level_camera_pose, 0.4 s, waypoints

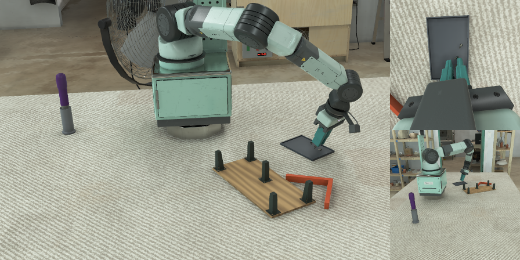R 355 803 1608, -27 91 30, 73 0 68, 11. Camera 840, -2 42 91, 100 4 0
R589701652473591530573500568011

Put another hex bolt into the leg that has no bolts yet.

R590704650448563558574499567011
